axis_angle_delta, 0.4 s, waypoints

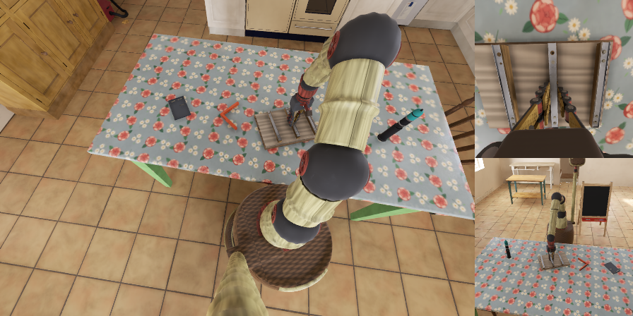R 492 -296 800, 0 -1 -100, -7 -100 1, 16. Base. Camera 32 169 1623, 38 -13 -91, -31 -95 0

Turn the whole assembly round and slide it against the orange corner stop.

position: 0.5 0.4 0.0; rotation: 0.01 -0.02 1.00 10.7; gripper: 0.1
base: 0.0 0.0 0.0
